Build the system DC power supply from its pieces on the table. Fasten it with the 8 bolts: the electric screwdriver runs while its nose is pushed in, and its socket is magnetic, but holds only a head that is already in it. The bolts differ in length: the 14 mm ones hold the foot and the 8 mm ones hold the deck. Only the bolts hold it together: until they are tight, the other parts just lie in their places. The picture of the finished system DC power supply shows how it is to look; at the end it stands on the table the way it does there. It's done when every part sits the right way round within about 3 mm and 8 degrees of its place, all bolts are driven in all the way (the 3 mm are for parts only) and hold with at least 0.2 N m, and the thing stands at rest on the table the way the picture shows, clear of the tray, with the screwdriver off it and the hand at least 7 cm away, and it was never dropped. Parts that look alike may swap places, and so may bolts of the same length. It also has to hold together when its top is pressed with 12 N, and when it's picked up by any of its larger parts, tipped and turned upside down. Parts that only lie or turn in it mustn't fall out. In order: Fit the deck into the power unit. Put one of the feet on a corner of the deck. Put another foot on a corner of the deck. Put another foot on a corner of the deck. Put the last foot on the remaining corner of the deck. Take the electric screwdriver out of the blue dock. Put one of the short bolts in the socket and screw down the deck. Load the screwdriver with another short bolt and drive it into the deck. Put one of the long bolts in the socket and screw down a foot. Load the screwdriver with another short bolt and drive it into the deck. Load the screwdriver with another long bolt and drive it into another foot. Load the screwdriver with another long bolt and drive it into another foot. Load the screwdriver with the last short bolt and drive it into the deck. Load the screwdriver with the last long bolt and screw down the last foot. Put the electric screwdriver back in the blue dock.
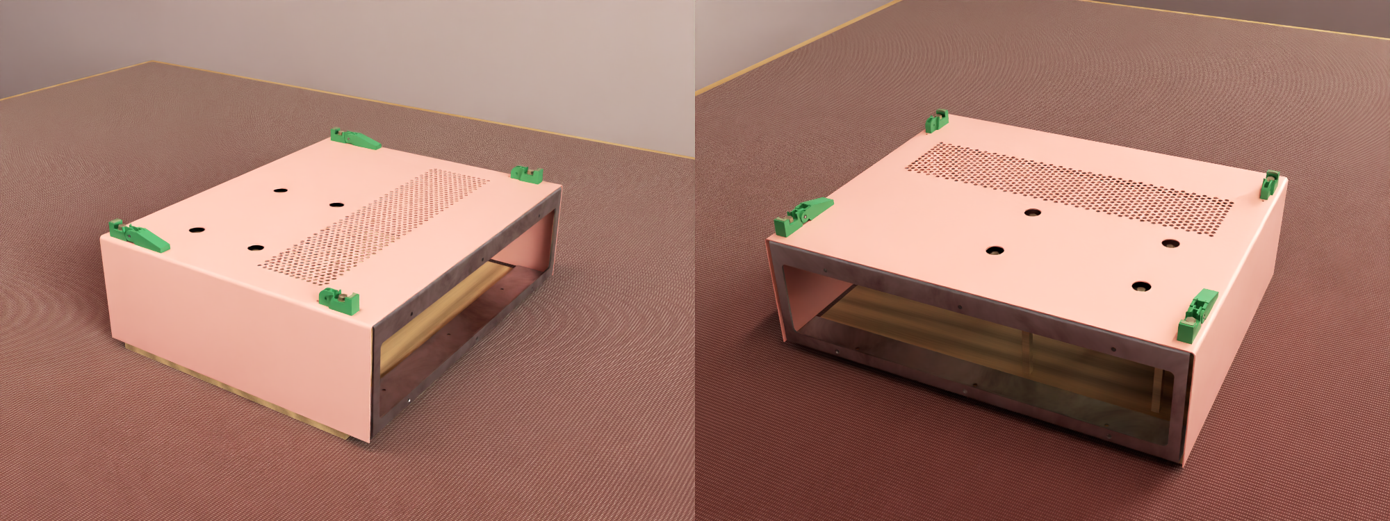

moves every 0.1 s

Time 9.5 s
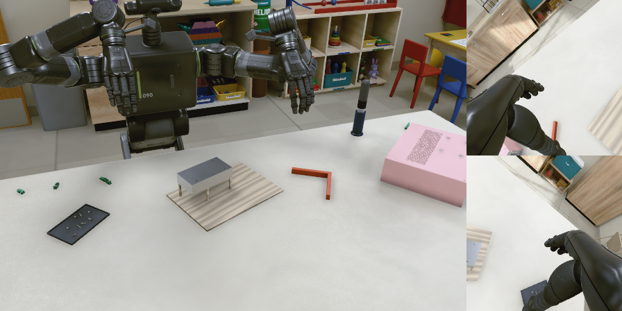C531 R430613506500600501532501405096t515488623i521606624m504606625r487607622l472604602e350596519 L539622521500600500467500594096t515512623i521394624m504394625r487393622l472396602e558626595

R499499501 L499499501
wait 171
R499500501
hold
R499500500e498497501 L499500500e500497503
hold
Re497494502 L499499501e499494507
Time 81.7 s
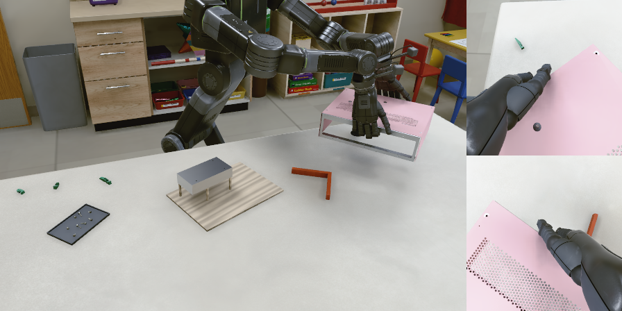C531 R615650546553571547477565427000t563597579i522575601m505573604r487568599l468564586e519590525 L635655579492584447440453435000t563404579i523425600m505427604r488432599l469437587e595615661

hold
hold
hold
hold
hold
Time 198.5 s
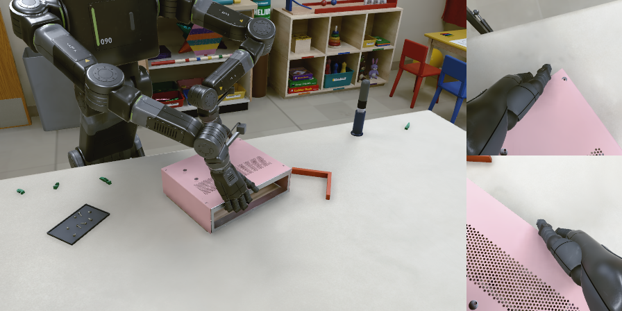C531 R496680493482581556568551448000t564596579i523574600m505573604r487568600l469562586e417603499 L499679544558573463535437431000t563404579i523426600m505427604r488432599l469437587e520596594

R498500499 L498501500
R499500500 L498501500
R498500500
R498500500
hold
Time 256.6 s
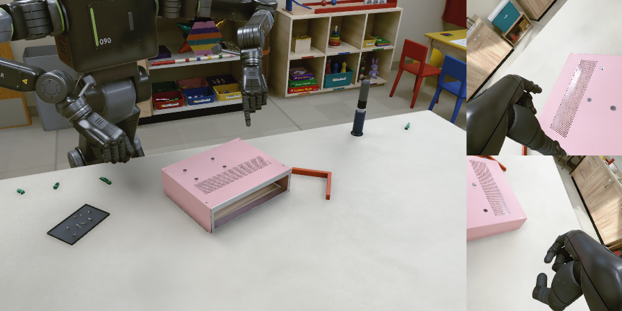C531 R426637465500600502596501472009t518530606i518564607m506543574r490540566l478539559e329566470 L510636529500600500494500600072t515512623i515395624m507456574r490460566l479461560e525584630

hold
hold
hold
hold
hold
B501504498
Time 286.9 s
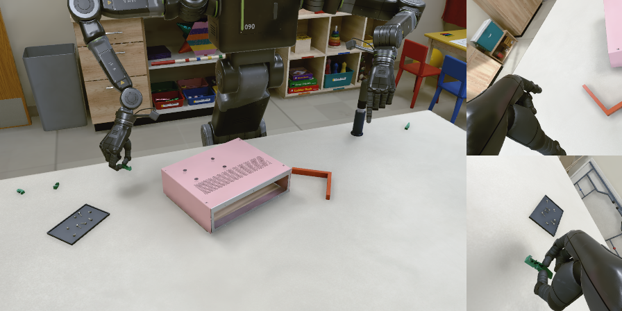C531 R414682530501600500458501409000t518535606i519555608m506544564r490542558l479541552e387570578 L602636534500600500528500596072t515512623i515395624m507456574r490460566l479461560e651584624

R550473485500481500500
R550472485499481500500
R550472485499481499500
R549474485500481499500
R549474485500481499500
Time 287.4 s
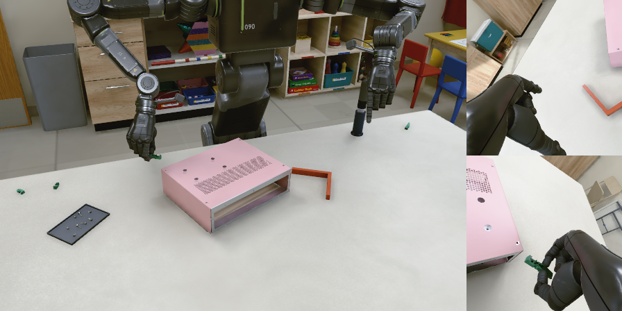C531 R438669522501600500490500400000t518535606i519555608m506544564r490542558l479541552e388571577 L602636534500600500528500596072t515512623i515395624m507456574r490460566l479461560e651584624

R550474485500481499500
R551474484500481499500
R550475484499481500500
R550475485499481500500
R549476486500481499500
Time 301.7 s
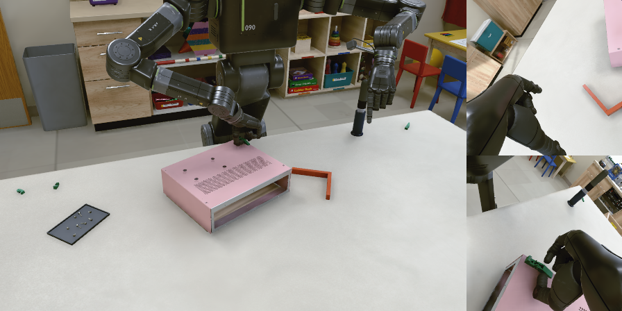C531 R509675553503600502577496563010t517529607i517565608m506543572r490541565l479539559e421599539 L603636534500600500528500596072t515512623i515395624m507456574r490460566l479461560e651584624

Rt500497500m500500502
hold
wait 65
L501500502500501500500t500497501i500503501
L506503508501505500500t500492501i500509501
L513507515502509501500t500488501i500512501
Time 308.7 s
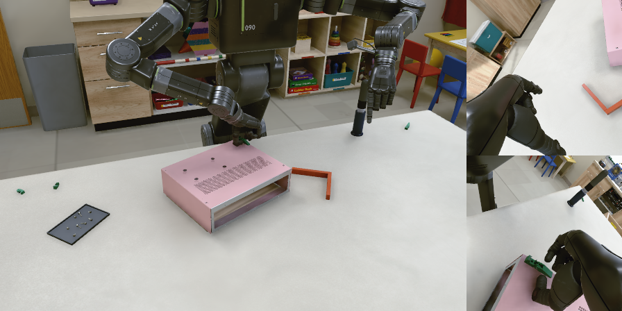C531 R509675553503600502577496563013t517527607i517567608m506543574r490540566l479539559e421599539 L604637535500600500531500595067t515509624i515399625m507456574r490460566l479461560e652584625

L519511524503513502500t500489501i500512499
L522514529504516502500t500490498i500511491
L525515531505518501500t500490492i500513484
L526514531505519501500t500488484i501511484
L525515531505519502500t500490484i501510490
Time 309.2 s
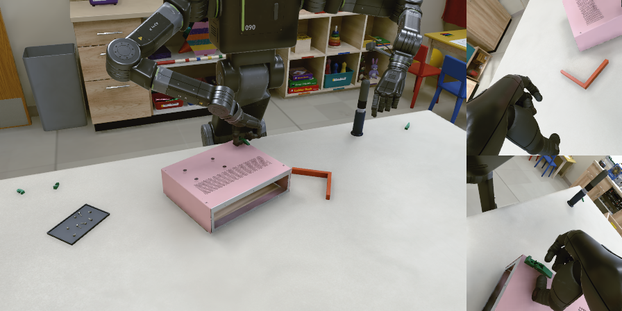C531 R509675553503600502577496563013t517527607i517567608m506543574r490540566l479539559e421599539 L615644549498600508556494583036t516490617i516421611m507456574r490460566l479461560e653582637

L524516530505519502500t501491489i502510497
L524517529505519502500t501489496i501510500
L525517530505519501500t501490498i500505500
L525516531505519501500t501489499i500505500
L525516531505519501500t500501499i501503499l500500499e500498502
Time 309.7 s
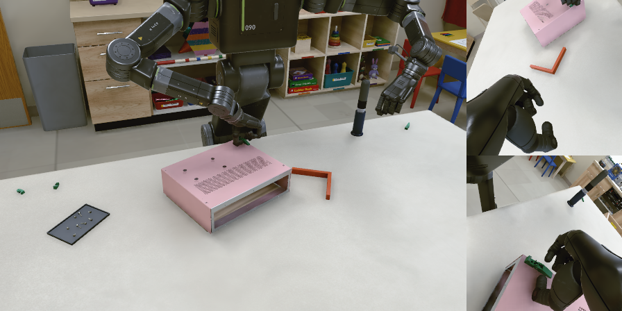C531 R509675553503600502577496563013t517527607i517567608m506543574r490540566l479539559e421599539 L628653565499599517580491559015t517475606i517432608m507456574r490460566l479461560e653582642

L525516531505519502500t500497498i501509496m500500497r500500498l500500498
R499498500 L524516530505519502500t501489495i503516492r500500497l501500497
R499493500 L522516530505519501500t502482493i504517491m500500497r500500497
R499485499 L522516531505519501500t502485495i502510496m500500497r500500497l501499497
R498478500 L522515531505519501500t500506504i497488507m500500503r500500502l500500502
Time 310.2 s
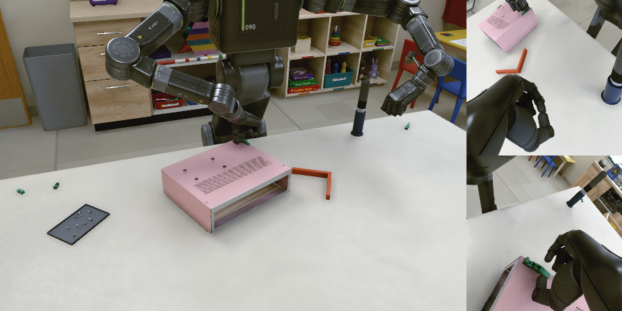C531 R509672553503600502578496563013t517527607i517567608m506543574r490540566l479539559e420597539 L640661581503597524595490529000t518462601i521449600m507456571r490460563l479461557e652583642

R499472498 L523516531505519501500t500509504i498487507r500500502l500500502
R505468491499499500500 L522516530505519501500t499509504i497488505l500501503
R512466482499497499500t500501500e509485489 L523516529505518501500r500500502
R520469473499496498500 L524516530505519501500l500500501
R524474466498495498500i500499499 L524516531505519501500
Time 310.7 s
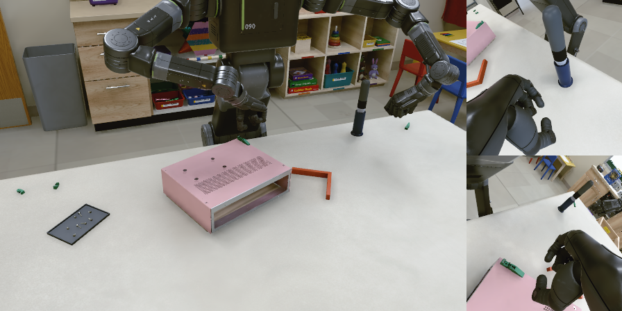C531 R514657547504600501575496566012t517528607i517567608m506543574r490540566l479539559e422591536 L653670597509595530600492495009t517470606i518436607m507456574r490460566l479461559e652586640

R526478462498495498500 L523516531505519501500
R526478461498495498500 L522516531505519501500
R526477462497495498500t500502499i500497499m500500499r500500499 L522515530505518501500
R526477463497495498500t501505498i501495498m500500497r500500497l500500498e531491484 L522515530505518501500
R525477463497495498500t501508497i502492497l501500497 L523514529505518501500
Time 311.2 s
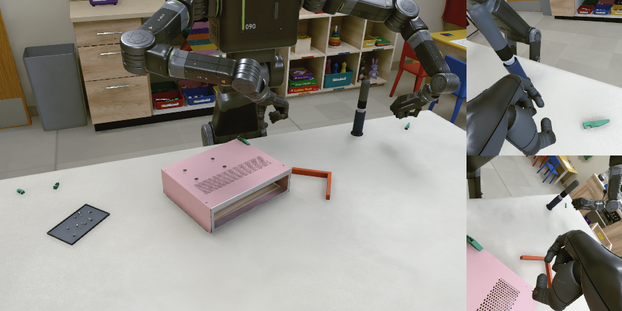C531 R528645527508600497569496572009t517530606i518564607m506543573r490540565l479539559e437588528 L665678613517593533593496463009t517470606i518435607m507456574r490460566l479461560e651589639

R523479466497495498500t501505498i501495498m500500497r500500497 L521513528505517501500
R518483473498496498500i500497500m500500497r500500497l501501497 L517510523504514501500
R511488482t499495503i498505503m500500502r500500502l500500502 L512507516502510500500
R504493491499499499500t499495503i499505503m500500502r500501503 L505503509501505500500
Rt499496502l500500503
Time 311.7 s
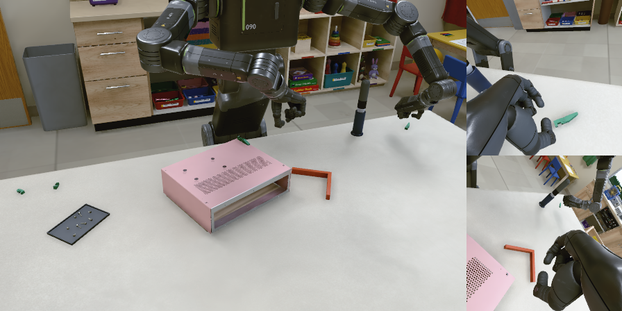C531 R537638515510599496564497576006t518531606i518562607m506543571r490540564l479539558e447586524 L673684624523591534583500444009t517470606i518435607m507456574r490460566l479461560e651592639

R499499501m500500502r500500502l500500502 L499498501
R499499501m500500502
Rm500500502
hold
hold
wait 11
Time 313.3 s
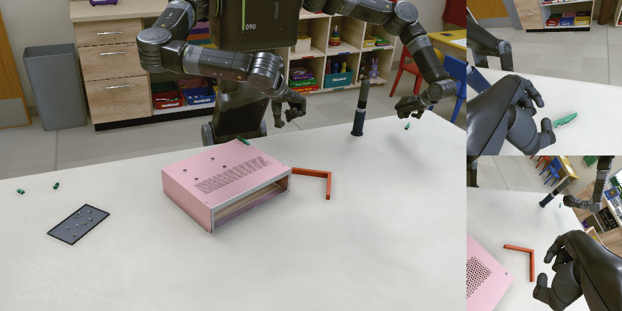C531 R537638515511599495564497577008t517530606i518564608m506543574r490540566l479539560e447586524 L673684624523591534583501444009t517470606i518435607m507456574r490460566l479461560e651592638

hold
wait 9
L500506502500501500500
L502517505
L504527508
L505532509e493520484
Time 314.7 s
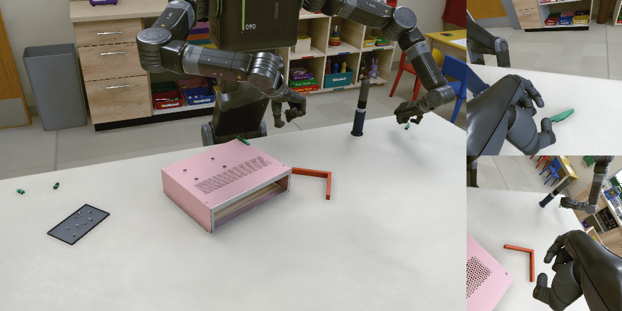C531 R537638515511599495564497576008t517530606i518564608m506543574r490540566l479539560e448586524 L675692626523591535582501443009t517470606i518435607m507456574r490460566l479461560e649596636

L504529508500501499500
L503522506
L502512505
hold
Lt500501501
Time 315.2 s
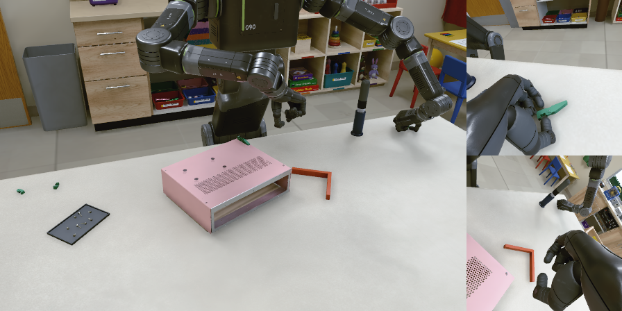C531 R537638515511599495564497576008t517530606i518564608m506543574r490540566l479539560e447586524 L676700628524591534582500443009t517470606i518435607m507456574r490460566l479461560e647603631

hold
Li500500501
hold
hold
Lt501502501
hold
hold
Lt500501501
hold
hold
Lt499501501
hold
hold
hold
hold
Li499499501
hold
hold
Li500499500
Lt499501500
hold
hold
L498500500
hold
Lt499500501
hold
hold
hold
Li499500501
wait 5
L498501499
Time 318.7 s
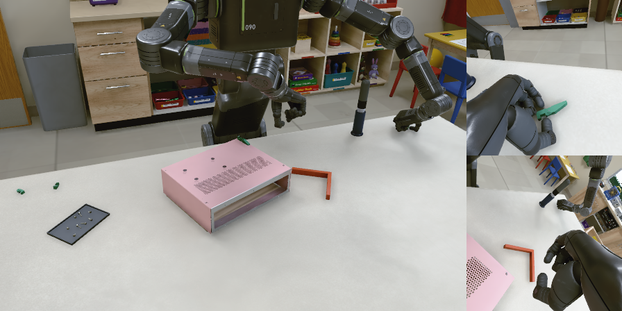C531 R537638515511599495564497576008t517530606i518564608m506543574r490540566l479539560e448586524 L677700628524591534582500443010t518471607i517435608m507456574r490460566l479461560e647603631

L497501499501499501500
hold
L497501499500500500500i499499500
hold
hold
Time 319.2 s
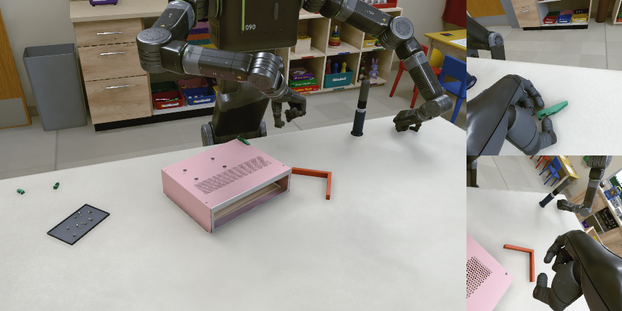C531 R537638515511599495564497577008t517530606i518564608m506543574r490540566l479539560e448586524 L676700628524591535582501443010t518471607i518435608m507456574r490460566l479461560e647603630

Lt497500500
Lt499495500i501505500
hold
hold
Li500505500
Li500505500
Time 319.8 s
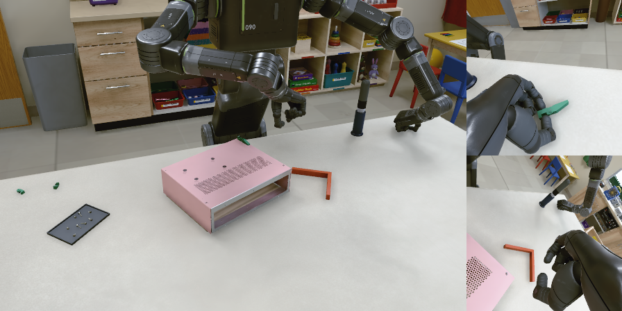C531 R537638515511599495564497576008t517530606i518564608m506543574r490540566l479539560e448586524 L676700627524591535582501443003t519467606i518441608m507456574r490460566l479461560e647603630

Lt499498500i500505500
Lt499497500i501505500
Lt499500499i500501499
Lt500498498i501502498m500500497r500500497l500500498
hold
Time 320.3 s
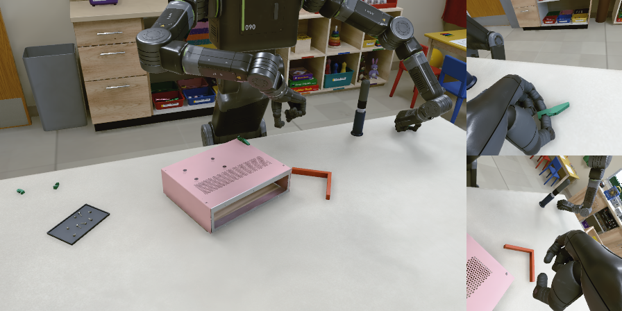C531 R537638515511599495564497576008t517530606i518564608m506543574r490540566l479539560e448586524 L676700628523591535582501443001t518466606i519444607m507456574r490460566l479461559e646603630

Lt500496499i501503499m500500497r500500497l500500497
Lm500500497r500500497
Lm500500497r500500497l501500498
Lt499497499m500500497r500500497l501499498
Li500503499m500500497r500500497l500499498
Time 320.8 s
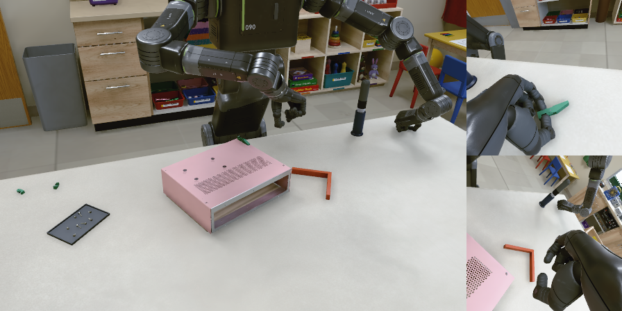C531 R537638515511599495564497577008t517530606i518564608m506543574r490540566l479539560e448586524 L676700627523591535582501443000t519466606i519444607m507456568r490460560l479460555e646603630

Lm500500497l500500498
Lm500500497r500499498l500500498
Ll500499498
hold
Lr500499499
hold
hold
hold
hold
hold
hold
hold
hold
Lt500497499
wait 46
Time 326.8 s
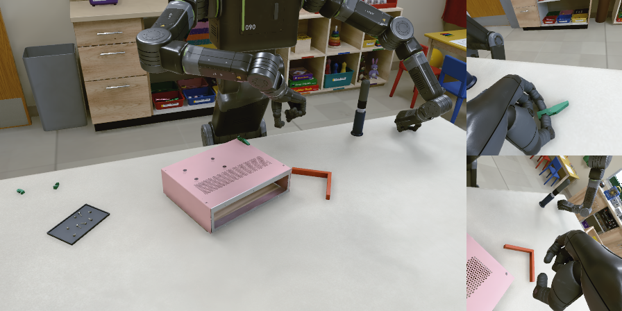C531 R537638515511599495564497577008t517530606i518564608m506543574r490540566l479539560e448586524 L676700628523591535582501443000t519466606i519444607m507456565r490458558l479459552e646603630

L499496500t501497499
L499490500
L499485501
L498484501
L498487501
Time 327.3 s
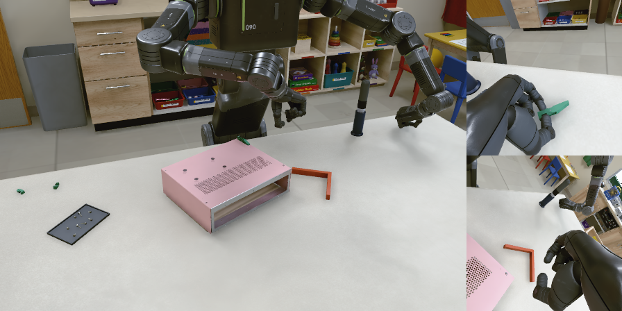C531 R537638515511599495564497577008t517530606i518564608m506543574r490540566l479539560e447586524 L676695628523591535582501443000t519466606i519444608m507456565r490458558l479459552e648600633

Lt500497499
hold
hold
hold
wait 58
L499498500
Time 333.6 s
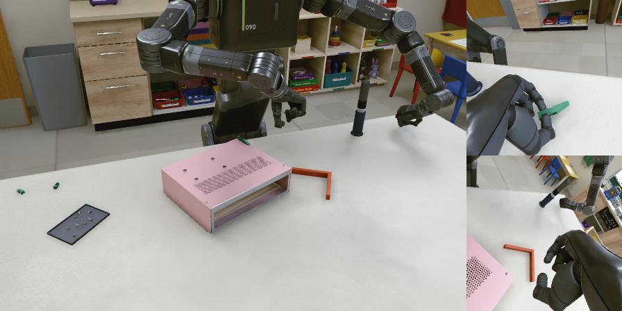C531 R537638515511599495564497577008t517530606i518564608m506543574r490540566l479539560e447586524 L676695628523591535582501443000t519466606i519444608m507456565r490458558l479459552e649599634

L494495492499503501500
L487492482497507501500
L479488470496511501500
L475484462495514501500
L473482458494516502500
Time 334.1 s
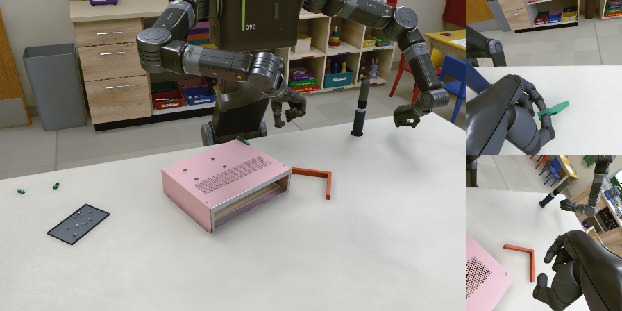C531 R537638515511599495564497577008t517530606i518564608m506543574r490540566l479539560e447586524 L669691616526593527573499432000t519466606i519444608m507456565r490458558l479459552e650595634

L472482457493516502500
L470482456492515501500
L469481455492515501500e500493487
L467481457492514502500
L466480459491514502500
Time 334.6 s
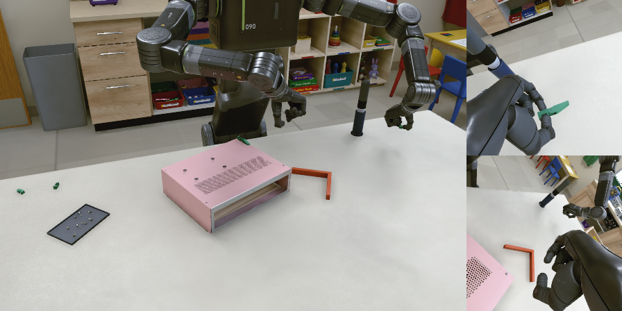C531 R537638515511599495564497577008t517530606i518564608m506543574r490540566l479539560e448586524 L654682593528596506552490415000t519466606i519444608m507456565r490458558l479459552e650592629

L465482461490514501500
L465482461490514501500
L463483461490514501500
L462484461490513502500i500504498
L461484462489513502500
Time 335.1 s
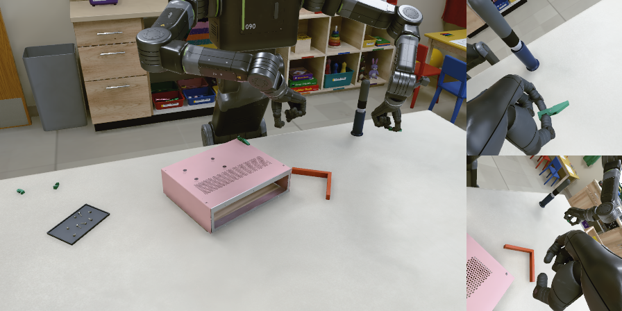C531 R537638515511599495564497577008t517530606i518564608m506543574r490540566l479539560e448586524 L636673571525595483530475408000t519466606i519444608m507456565r490458558l479459552e649592621

L460485464489513502500e495500479
L459485466488513502500
L457485468488513502500
L456487469488513502500
L455489470487513503500
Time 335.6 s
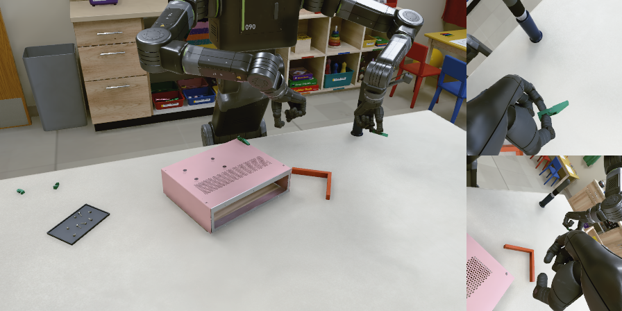C531 R537638515511599495564497577008t517530606i518564608m506543574r490540566l479539560e448586524 L615666552515590459510457410000t519466606i519445607m507456565r490458558l479459552e646593611

L453491472487513504500
L452491474487512504500
L451491476486512504500
L450490477485513504500
L449490481485513504500e488505481
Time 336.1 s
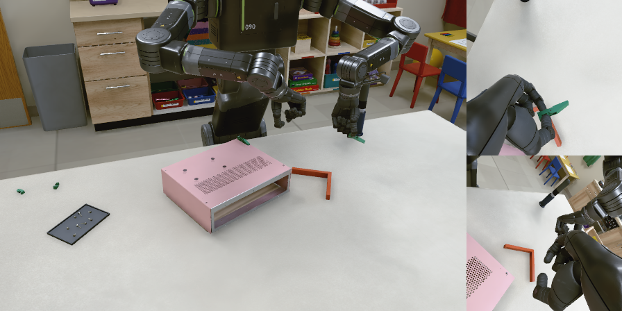C531 R537638515511599495564497577008t517530606i518564608m506543574r490540566l479539560e448586524 L590662537498578437495437422000t519466606i519445607m507456565r490458558l479459552e640597600

L449489485486513505500
R503497500503501500500 L449489487486513505500
R508494499508502500500e512499497 L450489489485512506500m500499500
R514492498513503500500 L451490492485512506500
R518490497517504500500 L453489496486512506500
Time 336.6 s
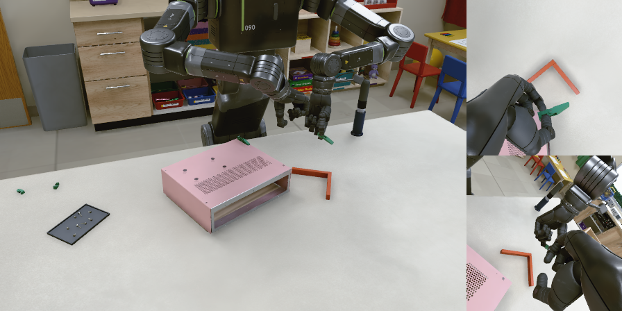C531 R539636514511599505566489574008t517530606i518564608m506543574r490540566l479539560e452586523 L564656529476558422486419443000t519466606i519445607m507455565r490458558l479459552e633601592

R520489497519505500500 L460490498488510506500
R520490497519505500500 L471493500491508505500
R520497500519505500500 L483495500
R520508505517504500500 L493497501498502501500
R516524512511503500500e520517505
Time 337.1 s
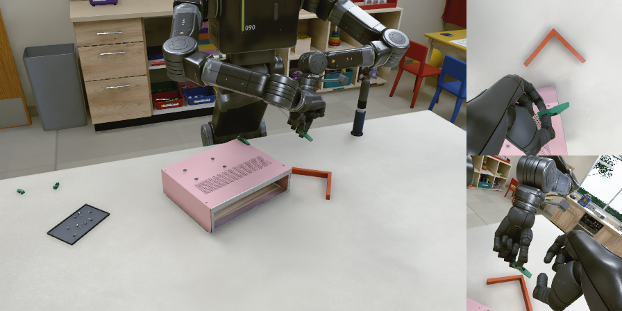C531 R550635515512592537572466561008t517530606i518564608m506543574r490540566l479539560e466592523 L550653528464546419486411456001t519466606i519445607m507455565r490458558l479459552e629604589

R511535518
R506535518
R502529515500500500500
R501516508
R500506504
